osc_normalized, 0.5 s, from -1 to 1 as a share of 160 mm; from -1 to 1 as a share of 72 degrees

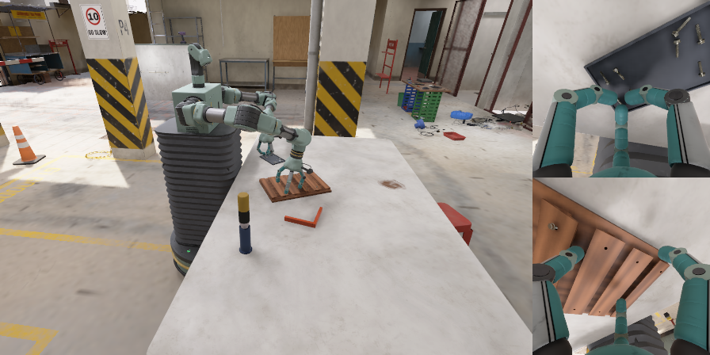R 524 -273 49, -20 -10 -98, -88 -43 22, 110, tips 0 -63 147, 54 31 147, -54 31 147. L 357 162 17, 0 0 -100, 72 -69 0, 12, tips 0 14 133, 12 -7 133, -12 -7 133. Base. Camera 585 -1430 702, -13 88 -47, 99 14 0

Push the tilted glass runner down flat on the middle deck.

[0.010, 0.004, 0.000, 0.000, 0.000, 0.000, -0.56, 0.000, 0.000, 0.000, 0.000, 0.000, 0.000, 0.000, 0.000, 0.000, 0.000, 0.000, 0.000, 0.000, 0.000, 0.000, 0.83, 0.000, 0.000, 0.000, 0.000, 0.000, 0.000, 0.000, 0.000, 0.000, 0.000, 0.000, 0.000]
